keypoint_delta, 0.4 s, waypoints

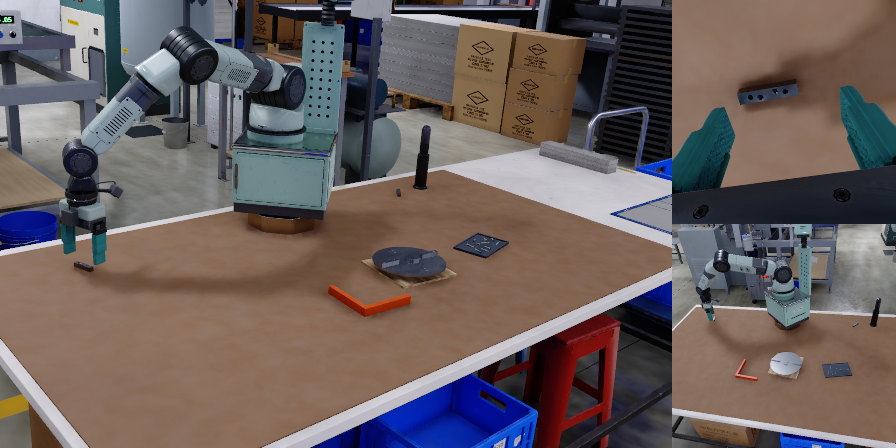R -526 694 1586, -1 100 0, 86 1 -50, 85. Camera 739, 2 35 94, 100 -7 0

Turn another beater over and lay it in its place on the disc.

R491508493521498513502498524
